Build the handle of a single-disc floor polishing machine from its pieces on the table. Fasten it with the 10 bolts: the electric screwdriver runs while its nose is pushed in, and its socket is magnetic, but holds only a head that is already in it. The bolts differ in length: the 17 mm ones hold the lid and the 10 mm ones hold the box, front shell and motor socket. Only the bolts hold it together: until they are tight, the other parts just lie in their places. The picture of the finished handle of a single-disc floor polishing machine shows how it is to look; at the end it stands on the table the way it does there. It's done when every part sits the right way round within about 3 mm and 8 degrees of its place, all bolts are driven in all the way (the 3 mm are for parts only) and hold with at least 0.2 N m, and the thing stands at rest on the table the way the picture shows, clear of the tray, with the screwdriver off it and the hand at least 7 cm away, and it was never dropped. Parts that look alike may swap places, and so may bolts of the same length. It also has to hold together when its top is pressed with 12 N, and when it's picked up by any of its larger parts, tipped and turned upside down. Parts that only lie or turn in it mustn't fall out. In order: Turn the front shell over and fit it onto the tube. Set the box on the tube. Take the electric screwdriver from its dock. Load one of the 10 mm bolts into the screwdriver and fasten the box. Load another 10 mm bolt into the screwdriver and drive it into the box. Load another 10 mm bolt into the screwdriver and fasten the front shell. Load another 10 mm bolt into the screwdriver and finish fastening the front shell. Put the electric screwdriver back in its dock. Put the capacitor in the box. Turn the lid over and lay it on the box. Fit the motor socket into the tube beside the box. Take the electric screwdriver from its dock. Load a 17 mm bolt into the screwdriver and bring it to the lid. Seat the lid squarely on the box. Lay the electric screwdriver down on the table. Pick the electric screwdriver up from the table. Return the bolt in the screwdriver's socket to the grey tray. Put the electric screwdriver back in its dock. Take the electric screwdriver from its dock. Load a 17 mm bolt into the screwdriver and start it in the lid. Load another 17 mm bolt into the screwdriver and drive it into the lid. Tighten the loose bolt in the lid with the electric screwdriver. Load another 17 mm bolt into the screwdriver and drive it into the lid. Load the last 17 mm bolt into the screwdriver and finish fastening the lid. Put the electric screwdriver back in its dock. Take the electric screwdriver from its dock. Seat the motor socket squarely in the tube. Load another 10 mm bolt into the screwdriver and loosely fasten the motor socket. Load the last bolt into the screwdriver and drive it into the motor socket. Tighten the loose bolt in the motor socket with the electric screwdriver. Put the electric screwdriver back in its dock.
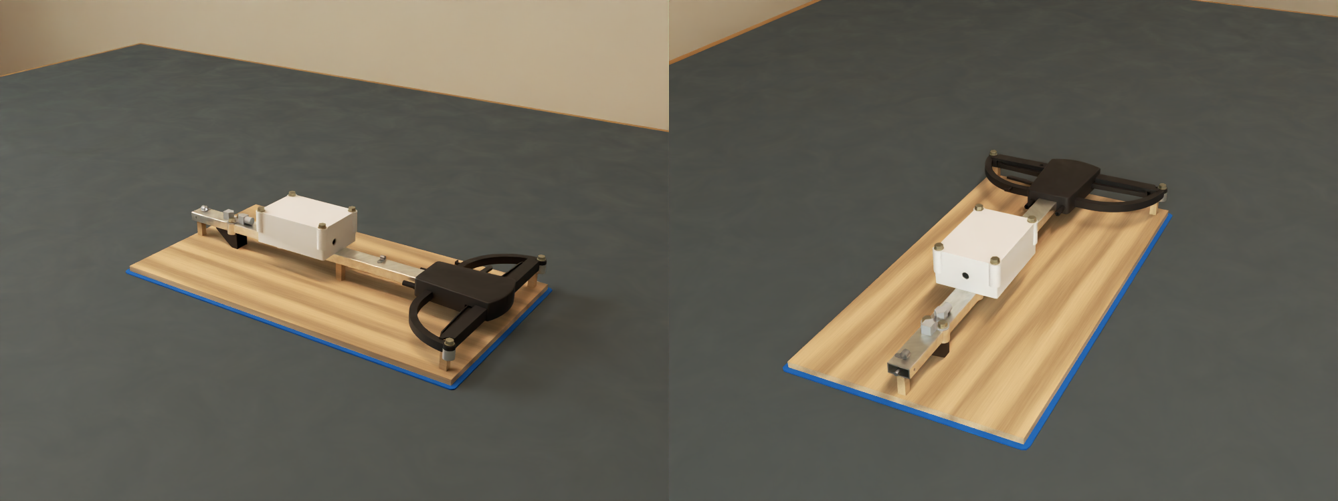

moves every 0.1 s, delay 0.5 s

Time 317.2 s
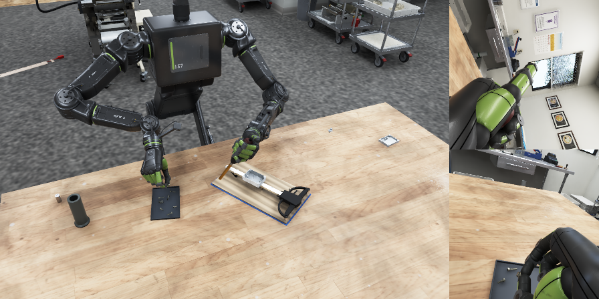C538 R451712467539584462482467407000t518541606i519554607m507545563r489543556l478542551e362664523 L503664465427449454458480588000t568406580i521462574m505468567r489470566l471456575e547693579

R507492498496500498500 L483501487501502517500
R508494499 L487500490501501513500
R506495500 L491499493501501509500e488493490
L496499497
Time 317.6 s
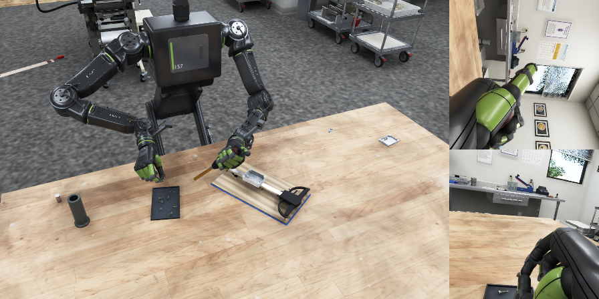C538 R448705466548569445479449417000t518541606i519554607m507545563r489543556l478542551e358665527 L494665456446431451468463587000t568406580i521462574m505468567r489470566l471456575e533695572

L499498500501500502500
R501498501
Rt501505497
Lm500498495
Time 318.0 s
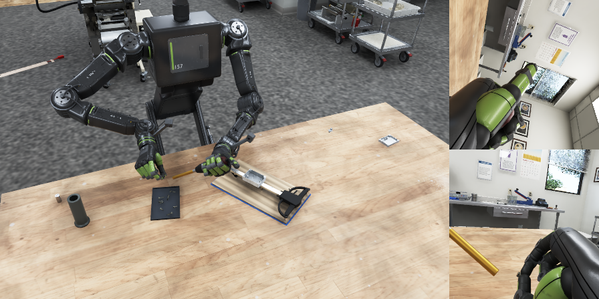C538 R451703465549566443478446419000t518541606i519554607m507545563r489543556l478542551e360667526 L489666451460422452478457588000t568406580i521462574m505468567r489470566l471456575e525692567

hold
hold
hold
hold
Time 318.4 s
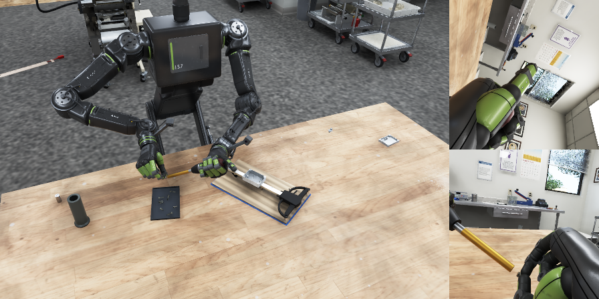C538 R451703465549566443478446419000t518541606i519554607m507545563r489543556l478542551e360667526 L489666451461422451479456587000t568406580i521462574m505468567r489470566l471456575e524692566

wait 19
R502497502
R505496502499500501500
R506496501
R505497501
hold
R501497501
R501497500
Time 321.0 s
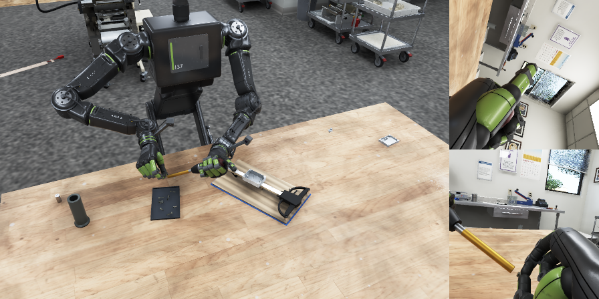C538 R452702465549566443478446419000t518541606i519554607m507545563r489543556l478542551e361667526 L489666451461422451478456587000t568406580i521462574m505468567r489470566l471456575e524692566

R500497499
R500498499
R499498499
R499497499
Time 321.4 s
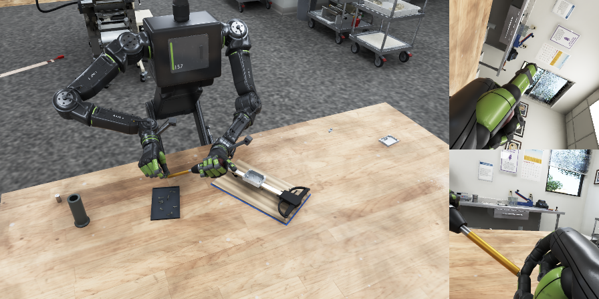C538 R453702465549566443478446419000t518541606i519554607m507545563r489543556l478542551e362667525 L489666450461422451478456587000t568406580i521462574m505468567r489470566l471456575e524692566

hold
hold
hold
hold
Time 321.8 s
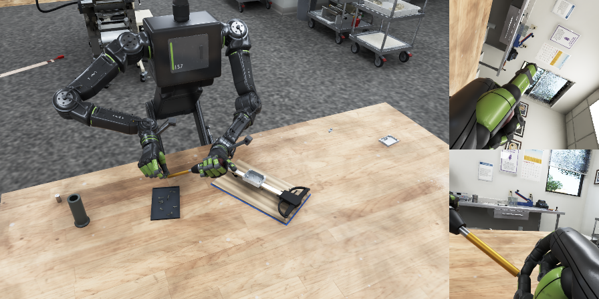C538 R453702464549566443478446419000t518541606i519554607m507545563r489543556l478542551e362667525 L489666450461422451478456587000t568406580i521462574m505468567r489470566l471456575e524692566

R501499501504498499500
R501499501512496497500
R501498501517494496500
R501499501518493495500e491480500
R501499501518494495500
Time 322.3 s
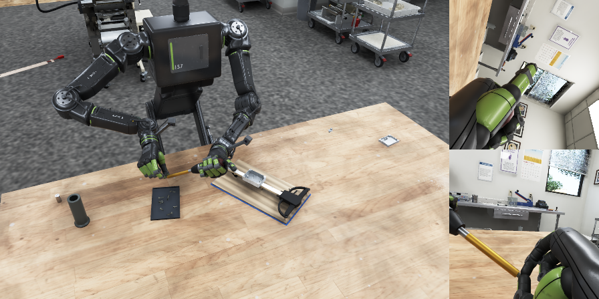C538 R453701464549566443478446419000t518541606i519554607m507545563r489543556l478542551e361667525 L489666450462422451478456587000t568406580i521462574m505468567r489470566l471456575e524692566

R500498501518494496500
R500498501514495497500
hold
R501498501502499500500
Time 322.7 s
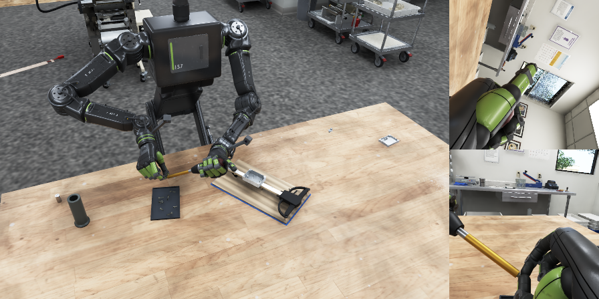C538 R453702464557573462482465408000t518541606i519553607m507545563r489543556l478542551e358661525 L488666451461422451478456587000t568406580i521462574m505468567r489470566l471456575e524692566

hold
hold
R500499502
R500499502503499499500
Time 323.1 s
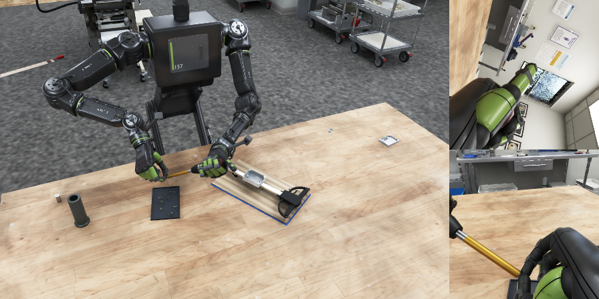C538 R453702465562576480487484402000t518541606i519553607m507545563r489543556l478542551e356656525 L489666450461422451478456587000t568406580i521462574m505468567r489470566l471456575e524692566

R500500501509495498500
R501500500514492497500
R501499500517491497500
R501499500517491496500 Li501500496
R501499500517491496500
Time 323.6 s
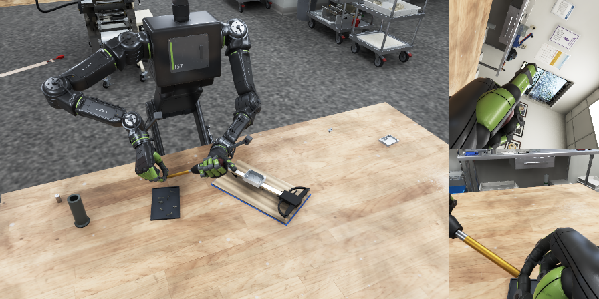C538 R453702465562576481488485402000t518541606i519553607m507545563r489543556l478542551e356655525 L489666450461422451478456587000t568406580i521462574m505468567r489470566l471456575e524692566

R501498500514493497500
R501497501507496498500
hold
hold
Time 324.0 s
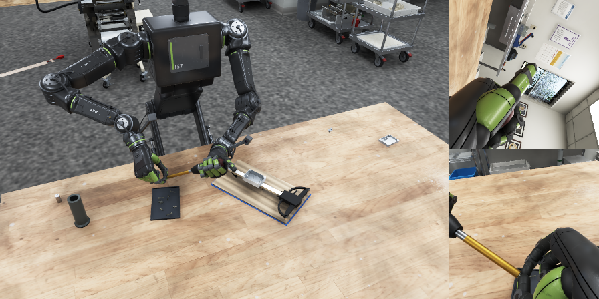C538 R454702465566575504499507400000t518541606i519553607m507545563r489543556l478542551e356650524 L489666451461422451478456587000t568406580i521462574m505468567r489470566l471456575e524691566

Rt500505497
R501499502499501501500
R501499503495506503500
R501499505491511505500t500504498i501496498
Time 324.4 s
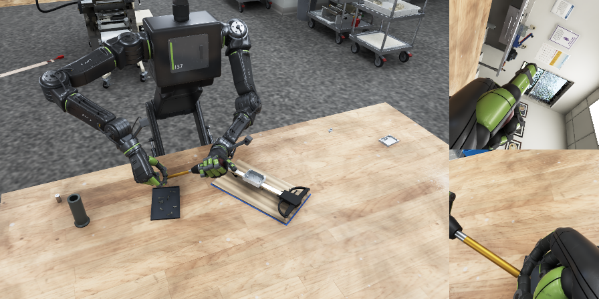C538 R454702465568570521507522403000t518541606i519553607m507545563r489543556l478542551e357648523 L489666450461422451478457587000t568406580i522463573m505468567r489470566l471456575e524691566

R501498505487514506500
R502498504485515506500 Lm500498495
R502498504486514504500
R502498504488512503500
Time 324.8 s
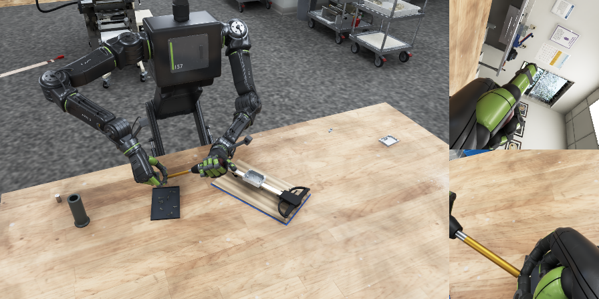C538 R454702465567571519506521402000t518541606i519553607m507545563r489543556l478542551e357648523 L489666450461422451478456587000t568406580i522463573m505468567r489470566l471456575e525691566

R500499503492507502500
R499501502
R498502502
R497502503
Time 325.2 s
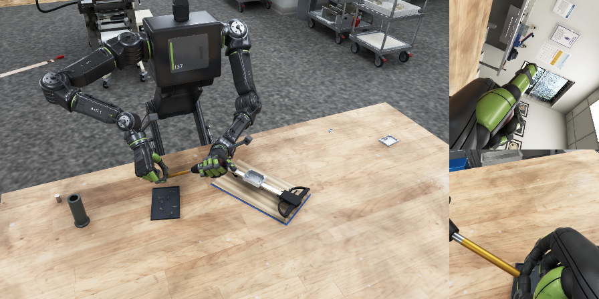C538 R454702466562578492485502401000t518541606i519553607m507545563r489543556l478542551e358652523 L489666451461422451479456587000t568406580i522463573m505468567r489470565l471456575e525691566

Rt500503498
hold
hold
hold
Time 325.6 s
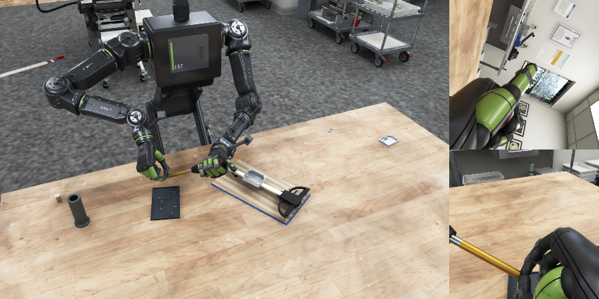C538 R453702466560577479477492403000t518541606i519554607m507545563r489543556l478542551e359655523 L488666451461422451479456587000t568406580i522463573m505468567r489470565l471456575e525692566

hold
hold
hold
hold
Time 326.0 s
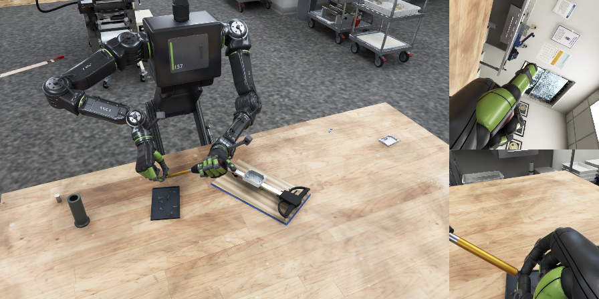C538 R453703466560578480477492403000t518541606i519554607m507545563r489543556l478542551e358655523 L489666451461422451479456587000t568406580i522463573m505468567r489470565l471456575e525692566

hold
hold
hold
hold
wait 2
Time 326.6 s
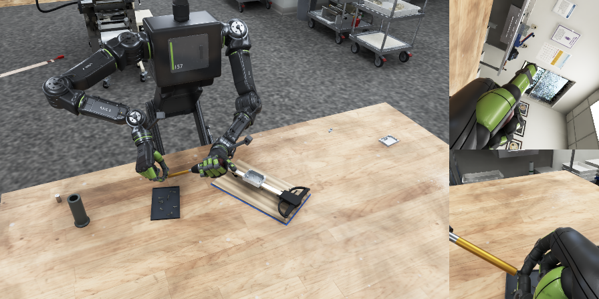C538 R453703466560578480477492403000t518541606i519553607m507545563r489543556l478542551e358655523 L489666451461422451479456587000t568406580i522463573m505468567r489470565l471456575e525691566

hold
hold
hold
hold
Rt501503498
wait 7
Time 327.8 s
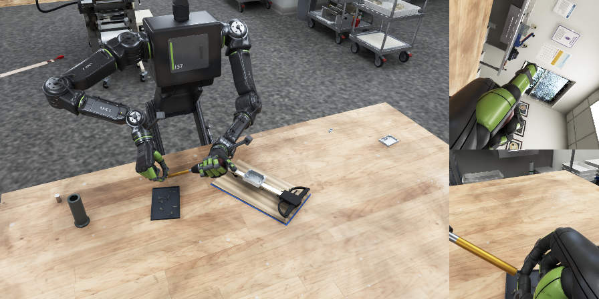C538 R453703466560578480477492403000t518541606i519553607m507545563r489543556l478542551e358655523 L489666451461422451479456587000t568406580i522463573m505468567r489470565l471456575e525691566

hold
hold
hold
hold
hold
hold
hold
hold
Rt501504498
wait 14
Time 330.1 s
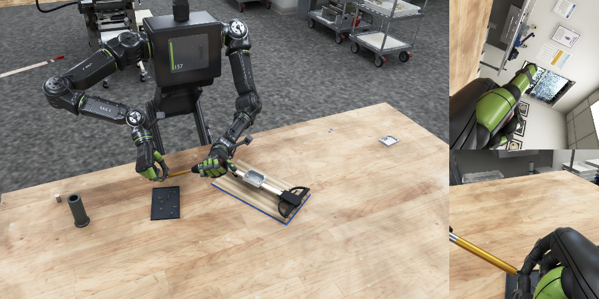C538 R453703466560578480477492403000t518541606i519553607m507545563r489543556l478542551e358655523 L489666451461422451479456587000t568406580i522463573m505468567r489470565l471456575e525691566

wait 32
R501499501t501503498i500497499
Rt500501499i500499499 L502497501
R500499502t500499500i500501500 L503496501500499501500e503497497
R499500502t500497500i500503500e499497500 L506495502500499500500
R498500502t500495500i500505500 L509494504500499497500
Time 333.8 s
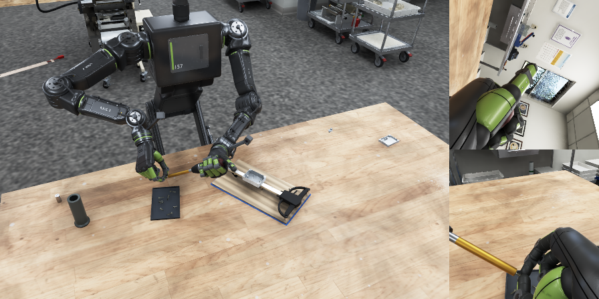C538 R453703466560578480477492403000t518541606i519553607m507545563r489543556l478542551e358655523 L489666451461422451479456587000t568406580i522463573m505468567r489470565l471456575e525691566

R501499503500500501500m500499503r500498502l500499502 L511495509499498492500
R506500505499500503500t499497501i499503501m500498507r500499504l500499503 L512496516499498487500
R515500509498499506500m500498507r501497505l501498506 L513495521499498483500l500501498
R523500513497499508500m500500507r500499506l500499504 L514494524498498480500
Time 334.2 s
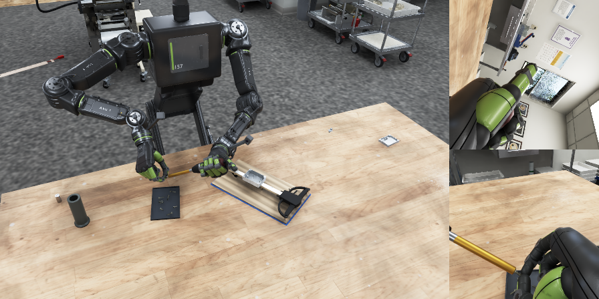C538 R452703466560578480477493403000t518540606i519554607m507545563r489543556l478542551e358654523 L490665451461422451478456587000t568406580i522463573m505468567r489470565l471456575e527691566

R528499515497499509500m500500502l500500503 L513495525497499479500
R531499517497499510500m500500502r500501503l500500502e533505480 L512495524497500480500
R532499517497498510500m500500502r500500502 L512494524496500480500
R531500516497498511500r500500502 L512494525496500479500
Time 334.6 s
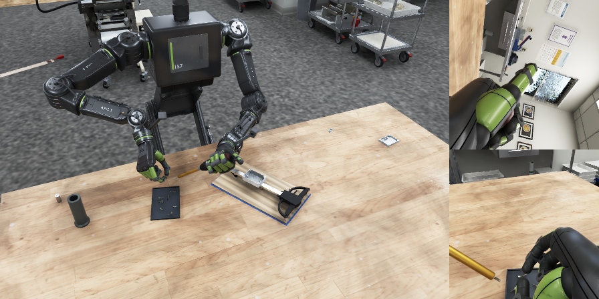C538 R455704468556580479478490403001t518535606i518559608m507543569r490541560l478540554e361655522 L494664456449430450468462587000t568406580i522463573m505468567r489470565l471456575e533694572

R531500516497498511500m499501502l501500501 L512494524495501480500
R532500518498498510500r500500501e543503485 L511494524495502480500
R532500517498498510500m500500501 L511494524494503480500
R532500516498498511500l500499501 L511495524494503480500
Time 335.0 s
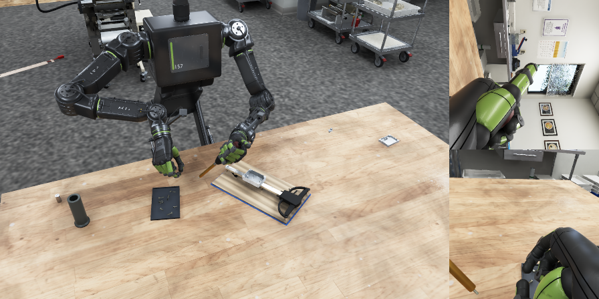C538 R467704475545586476482483403001t517535607i518559608m507543572r490540564l478540558e374658514 L499663466430447452458477588000t568406580i522463573m505468566r489470565l471456574e543697581

R532500516498498511500 L512494522494503481500
R531500516498498510500e547498497 L509497520495504483500m500498495
R529500516498498510500 L506501515496503488500
R527499515499498509500 L503507509497502493500
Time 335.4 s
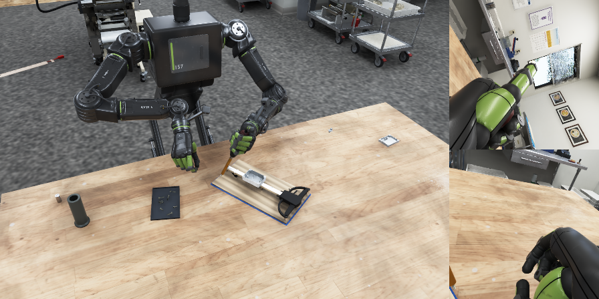C538 R480705481532591474488477403002t517535607i518559608m506544574r490540566l479540559e392659508 L503663476416467457455496589000t568406580i522463573m505468566r489470565l471456574e558691588

R521500512499499507500 L500512504499501496500
R514498507499499505500 L499511501
R506499504 L498509500
L498506500500501499500
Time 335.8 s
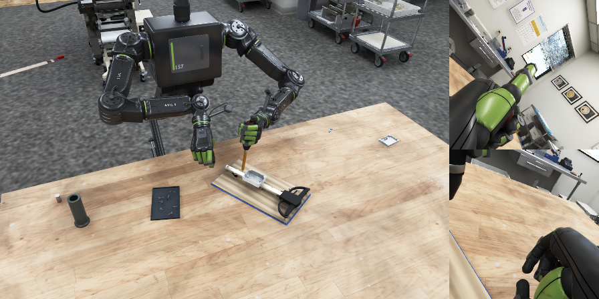C538 R493705488518594472494473404001t517535607i518559608m506543574r490540566l479539560e411659506 L507663484409484462460513591000t568406580i522463573m505469566r489470565l471456574e572677592

L498502501
R499499500
hold
hold
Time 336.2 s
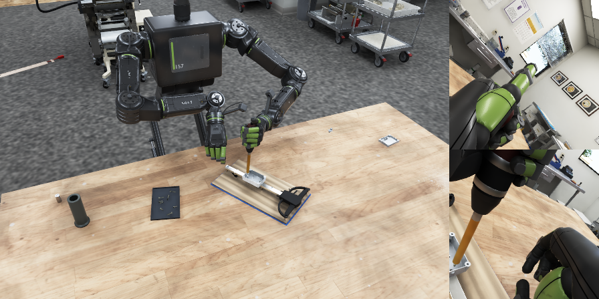C538 R500706491511595472498472404001t517535607i518559608m506543574r490540566l479539560e421659507 L508668485408487463461515591000t568406580i522463573m505469566r489470565l471457574e573676593

hold
hold
hold
hold
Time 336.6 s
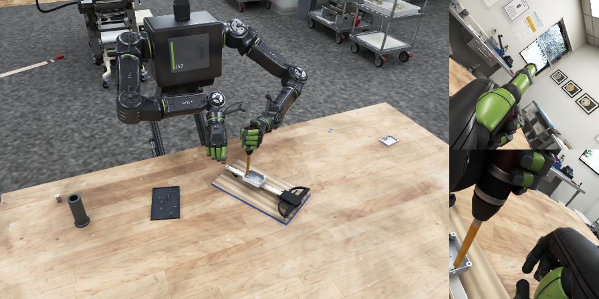C538 R500706491511595472498472404001t517535607i518559608m506543574r490540566l479539560e421659507 L507669485408487464462516591000t568406580i522463573m505469566r489470565l471456574e573676592

hold
hold
hold
hold
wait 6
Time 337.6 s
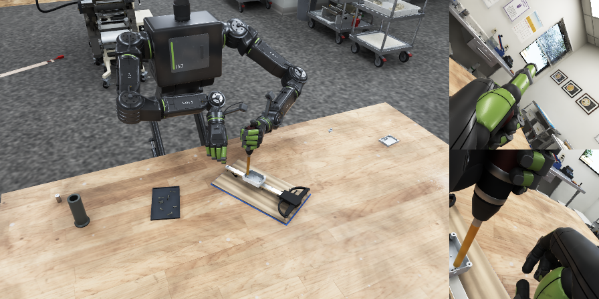C538 R500706491511595472498472404001t517535607i518559608m506543574r490540566l479539560e421659507 L507669485408487464462516591000t568406580i522463573m505469566r489470565l471457574e573676592

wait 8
L500499501
L500500501
L500501500
L499501500
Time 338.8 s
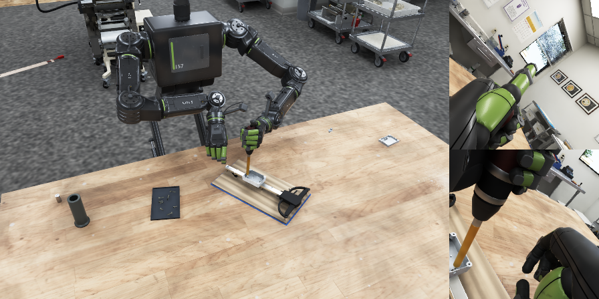C538 R500706491511595472498472404001t517535607i518559608m506543574r490540566l479539560e421659507 L507669485408487464462516591000t568406580i522463573m505469566r489470565l471457574e573676592

L498502501
L498502501
L499502501
L499503501
hold
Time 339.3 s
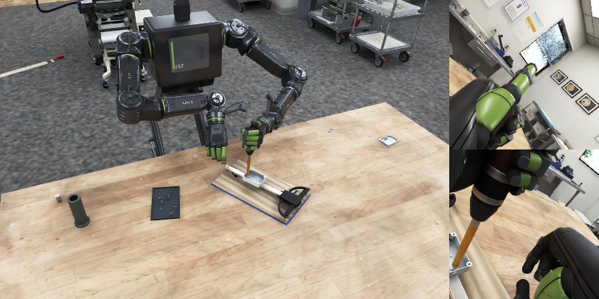C538 R500706491511595472498472404001t517535607i518559608m506543574r490540566l479539560e421659507 L508670485408487464462516591000t568406580i522463573m505469566r489470565l471457574e573675592

hold
L499502500
hold
hold
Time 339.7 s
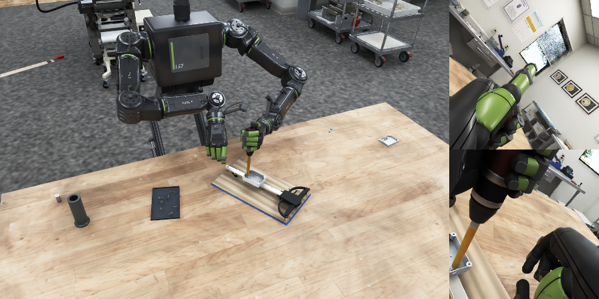C538 R500706491511595472498472404001t517535607i518559608m506543574r490540566l479539560e421659507 L508671485408487464462516591000t568406580i522463573m505469566r489470565l471457574e573676592

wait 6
L500500501
L500499501
L500497501
L499496501
hold
hold
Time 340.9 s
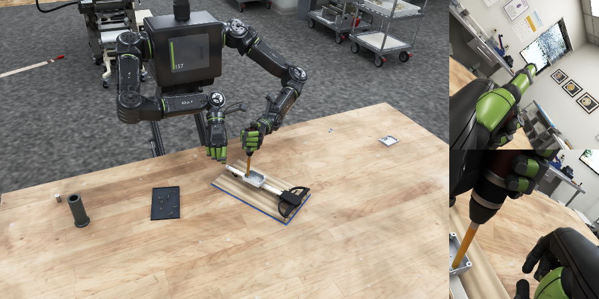C538 R500706491511595472498472404001t517535607i518559608m506543574r490540566l479539560e421659507 L508671485408488464462516591000t568406580i522463573m505469566r489470565l471457574e573675592

hold
hold
hold
hold
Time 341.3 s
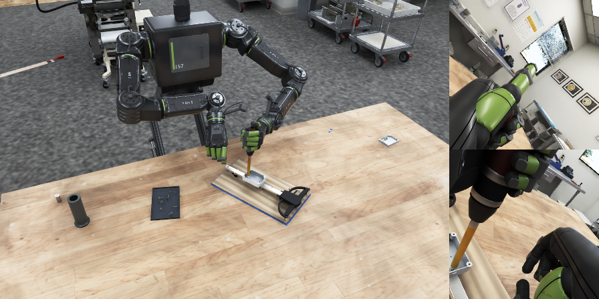C538 R500706491511595472498472404001t517535607i518559608m506543574r490540566l479539560e421659507 L508670485408487464462515591000t568406580i522463573m505469566r489470565l471457574e573675592

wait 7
L499499502
L499500502
L499501501
L499502500
L498502501
L498500501
hold
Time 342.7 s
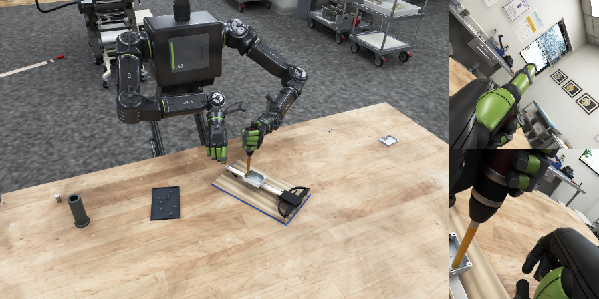C538 R500706491511595472498472404001t517535607i518559608m506543574r490540566l479539560e421659507 L508671485408487464462516591000t568406580i522463573m505469566r489470565l471457574e573676593

hold
hold
hold
hold
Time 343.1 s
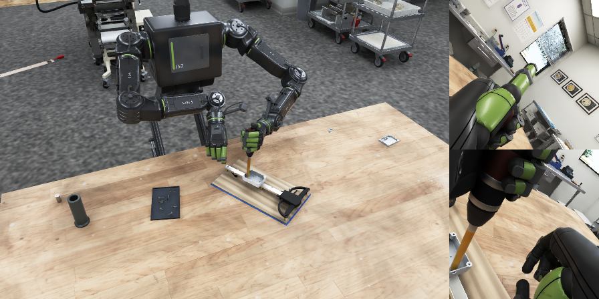C538 R500706491511595472498472404001t517535607i518559608m506543574r490540566l479539560e421659507 L508672485408487464462516591000t568406580i522463573m505469566r489470565l471457574e573676593

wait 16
L499501501
L499506501
L499510501
L499513500
hold
L500508500r499498495
L500507500
